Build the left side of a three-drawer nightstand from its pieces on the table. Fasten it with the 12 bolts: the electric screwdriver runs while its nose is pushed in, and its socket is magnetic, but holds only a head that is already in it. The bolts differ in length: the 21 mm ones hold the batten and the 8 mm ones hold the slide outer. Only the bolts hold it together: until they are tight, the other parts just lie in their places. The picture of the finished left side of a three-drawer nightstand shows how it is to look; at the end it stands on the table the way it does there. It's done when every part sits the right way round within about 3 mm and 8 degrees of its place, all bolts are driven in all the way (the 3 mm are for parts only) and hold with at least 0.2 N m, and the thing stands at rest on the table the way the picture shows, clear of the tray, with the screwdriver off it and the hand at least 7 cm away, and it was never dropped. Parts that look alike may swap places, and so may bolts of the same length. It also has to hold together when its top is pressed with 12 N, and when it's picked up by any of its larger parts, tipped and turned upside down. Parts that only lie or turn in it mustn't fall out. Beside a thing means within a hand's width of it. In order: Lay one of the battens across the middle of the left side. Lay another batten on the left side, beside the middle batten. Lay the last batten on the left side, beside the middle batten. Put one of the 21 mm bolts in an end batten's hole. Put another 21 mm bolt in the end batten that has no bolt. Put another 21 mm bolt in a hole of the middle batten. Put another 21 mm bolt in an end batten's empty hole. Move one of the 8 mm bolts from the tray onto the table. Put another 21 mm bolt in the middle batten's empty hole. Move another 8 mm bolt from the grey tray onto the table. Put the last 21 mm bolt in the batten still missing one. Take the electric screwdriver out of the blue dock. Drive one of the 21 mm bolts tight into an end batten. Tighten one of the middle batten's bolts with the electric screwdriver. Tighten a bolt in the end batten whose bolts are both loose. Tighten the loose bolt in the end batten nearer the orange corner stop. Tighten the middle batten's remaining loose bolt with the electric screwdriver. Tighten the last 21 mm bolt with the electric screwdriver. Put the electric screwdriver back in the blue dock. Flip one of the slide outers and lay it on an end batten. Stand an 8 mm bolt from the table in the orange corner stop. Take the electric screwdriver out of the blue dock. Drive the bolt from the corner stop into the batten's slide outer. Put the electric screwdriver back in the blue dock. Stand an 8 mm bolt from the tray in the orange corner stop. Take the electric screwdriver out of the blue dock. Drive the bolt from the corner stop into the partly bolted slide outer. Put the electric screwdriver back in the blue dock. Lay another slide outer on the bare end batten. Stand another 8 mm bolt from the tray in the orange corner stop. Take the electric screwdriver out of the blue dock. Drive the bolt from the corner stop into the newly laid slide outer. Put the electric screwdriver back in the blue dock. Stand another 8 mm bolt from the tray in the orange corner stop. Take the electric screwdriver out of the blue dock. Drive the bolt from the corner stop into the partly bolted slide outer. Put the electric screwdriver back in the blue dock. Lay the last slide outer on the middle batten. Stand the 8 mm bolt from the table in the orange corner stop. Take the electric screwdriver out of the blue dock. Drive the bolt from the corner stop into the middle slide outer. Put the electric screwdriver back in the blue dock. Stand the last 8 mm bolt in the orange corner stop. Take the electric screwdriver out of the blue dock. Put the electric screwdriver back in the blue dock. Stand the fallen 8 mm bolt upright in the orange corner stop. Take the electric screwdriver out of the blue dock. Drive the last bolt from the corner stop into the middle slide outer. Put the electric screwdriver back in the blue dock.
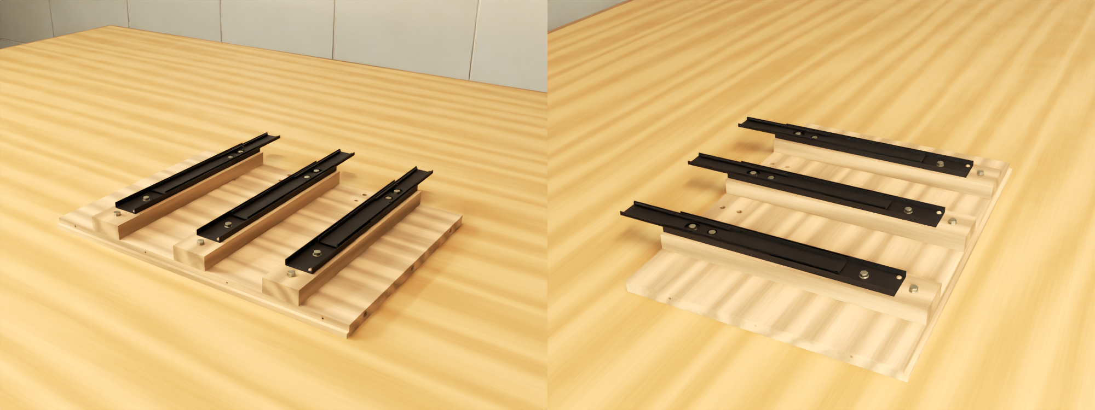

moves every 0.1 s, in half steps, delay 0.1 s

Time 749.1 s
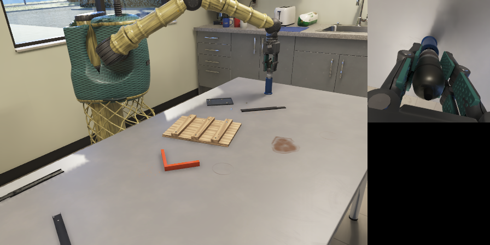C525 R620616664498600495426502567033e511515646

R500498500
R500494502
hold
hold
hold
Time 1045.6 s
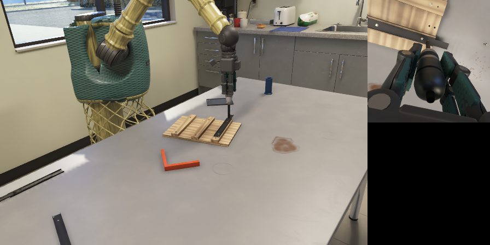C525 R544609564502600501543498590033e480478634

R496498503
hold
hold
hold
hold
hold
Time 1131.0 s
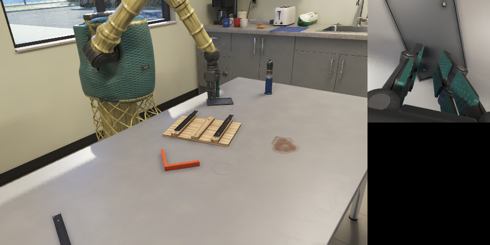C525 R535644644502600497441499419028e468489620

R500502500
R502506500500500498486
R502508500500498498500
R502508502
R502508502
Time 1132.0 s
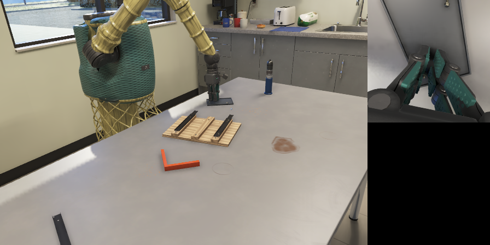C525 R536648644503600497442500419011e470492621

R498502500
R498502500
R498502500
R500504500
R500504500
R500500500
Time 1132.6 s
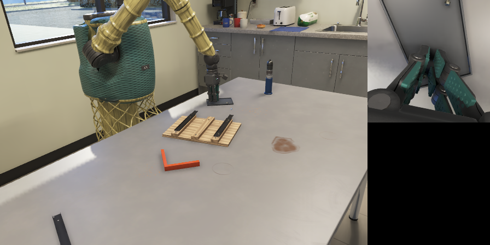C525 R536649644503600498442500419011e471492621

hold
hold
hold
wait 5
R500502498502500500495
R500502498502500500495
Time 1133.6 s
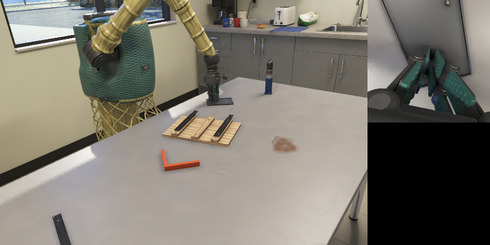C525 R536649644503600498442500419011e470492620

R500502500500500500495
hold
hold
hold
hold
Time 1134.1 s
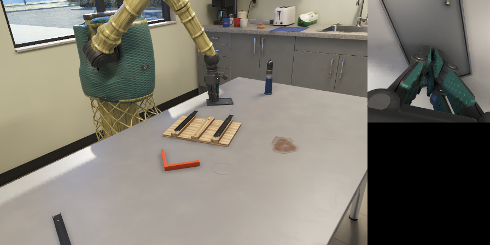C525 R536649644503600498442500419007e470492620

hold
hold
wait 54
Re499508478
Re495518454
Re494522442
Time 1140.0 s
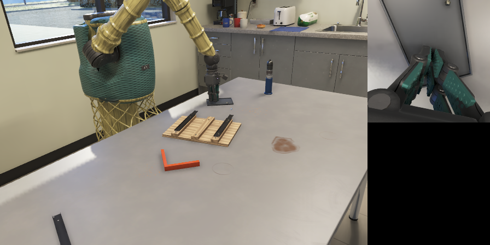C525 R536649644503600498442500418007e470494615

Re495526438
Re495530436
Re493536436
R500500498e492534443
R500494498
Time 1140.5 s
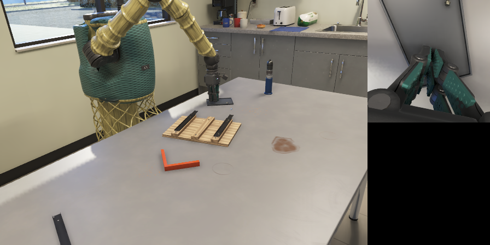C525 R536649644503600498442500419007e468502598

R499486496498502498500
R496476488495504497500
R493472477495508493500
R488468461493512491500
R482466448490514489500e462450516
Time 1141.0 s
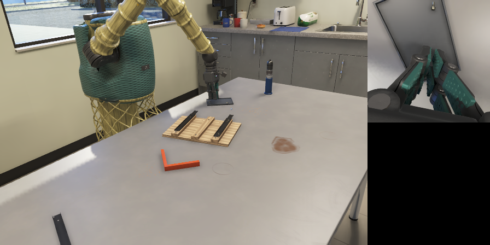C525 R534643639507600494437500422007e463495600

R478468434488516488500
R471474423486520486500
R465476414484522486500
R464478408484520486500
R468482402482520486500
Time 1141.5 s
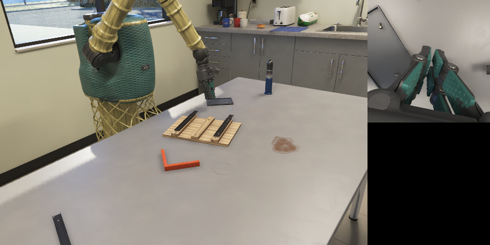C525 R527636619517596480425500434007e454482609

R469486399482520488500e495466579
R466488404482520488500e502478568
R464490402482520488500e495488523
R463490400480520491500e486498476
R467492400480520491500e488502471
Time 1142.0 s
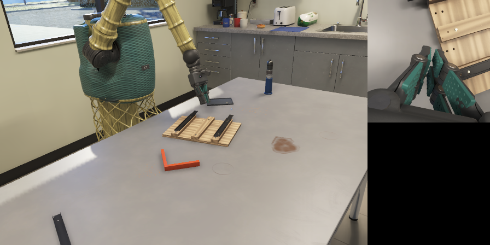C525 R518632592523590462414500449007e451474623

R466494402481518493500
R466494406481518493500e499508478
R468494402481520493500
R467500398481520493500
R463502400479518495500e501520453
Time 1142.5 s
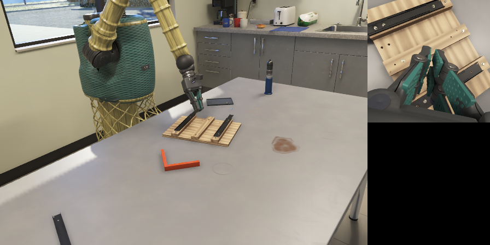C525 R508630562521579442406500467007e448476613

R460502403479518495500
R458500403479520495500e510522470
R460500403479520497500e520524485
R462500404479520497500
R462502404479520497500
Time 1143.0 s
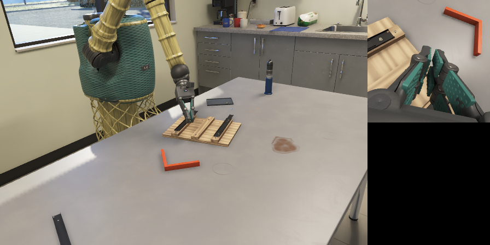C525 R498630538513567427402500482007e449480605

R461502401478520499500
R464502402478518499500
R464504406478520499500
R462506404478522501500e529550463
R461510401476522503500
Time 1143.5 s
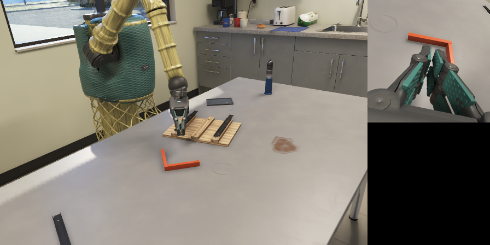C525 R486631508497550414400500503007e456492595

R464514402476522503500
R471514413476520503500e533566465
R475512425478520503500
R478512443480518503500
R486512460484514504500
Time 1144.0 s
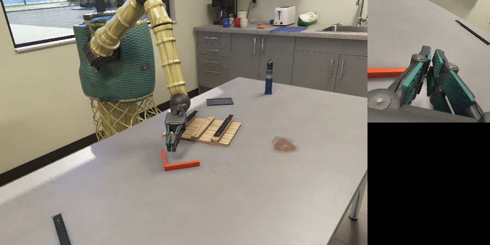C525 R478634485479532408402500522007e464508586

R490510473488510504500
R491508481492506501500
R495506491496504501500
hold
hold
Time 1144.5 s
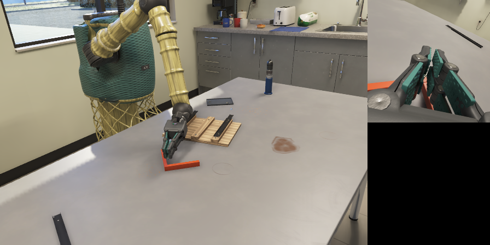C525 R476636481473526407404500527007e467514584

hold
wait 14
R500502502
R500504502e497504494
R498508502
R498510502
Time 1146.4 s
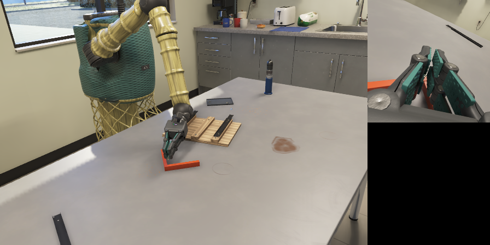C525 R476637481473526407404500527007e467515583

R498510502
R498508502498500500500
R498508502
R501510504
R500510502
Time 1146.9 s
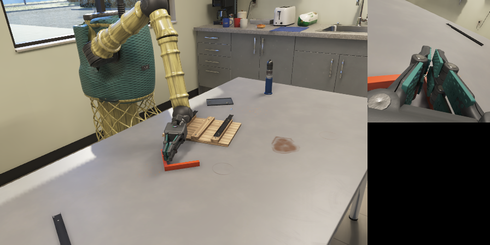C525 R475639482473526407404500527007e468517583

R500508500
R500506500
R500504500
R500504500
R498504500
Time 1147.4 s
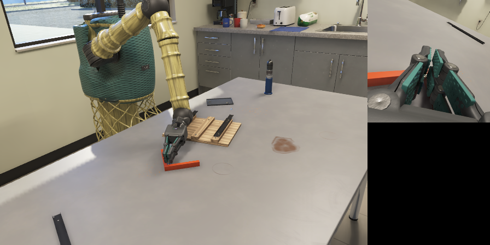C525 R476641482473526407404500527007e469519583

hold
R500500500
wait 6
R500498500
R498494500
hold
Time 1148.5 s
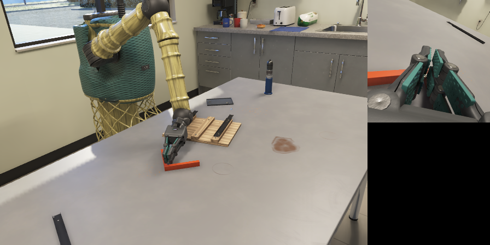C525 R475642481473526407404500527007e469518583

hold
hold
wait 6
R498500500
hold
R498498500
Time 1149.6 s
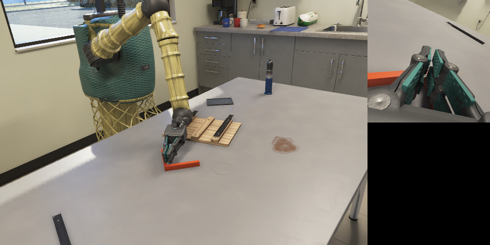C525 R475641481473526407404500527007e469518583

R498498500
hold
R498500500
R496500499500500502500
hold
R500500500500500500500
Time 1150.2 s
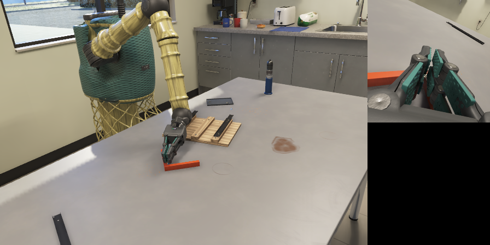C525 R475641481474526407404499527007e469518583

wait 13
R500498500
hold
R502498500
R502500498
hold
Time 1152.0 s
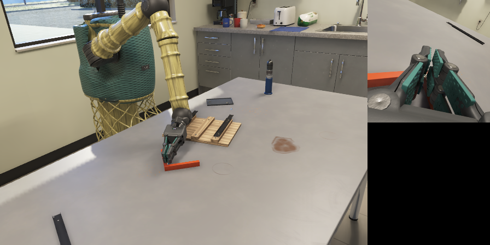C525 R475641481474526407404500527007e468518583

hold
R502498500
R502498498
R501498496
hold
R500498498
